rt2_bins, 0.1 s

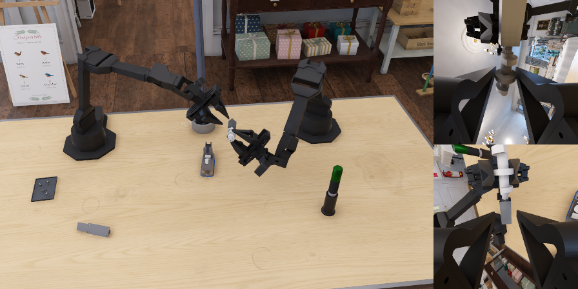R 295 50 259, 12 73 -68, -6 -68 -74, 30. L 355 73 234, -13 -82 55, -4 -56 -83, 27. Camera 1480 -94 1152, -76 8 -64, 10 99 0

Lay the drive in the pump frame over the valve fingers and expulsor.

0 128 131 125 128 128 128 137 128 128 128 128 128 128 169
